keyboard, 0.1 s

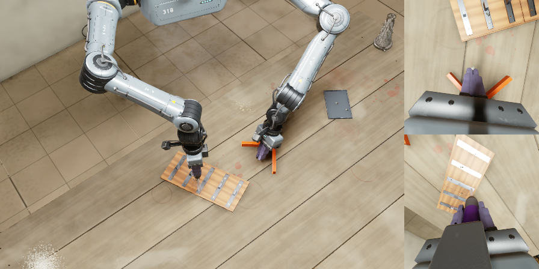R -117 1390 851, 0 100 0, 11 0 -99, 33. L 116 1500 959, -27 93 -23, -56 4 83, 2. Base. Camera 1563, -6 81 58, 100 7 0

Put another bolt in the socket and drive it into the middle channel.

R> x33 L> a18 s16 k1 j2 x2
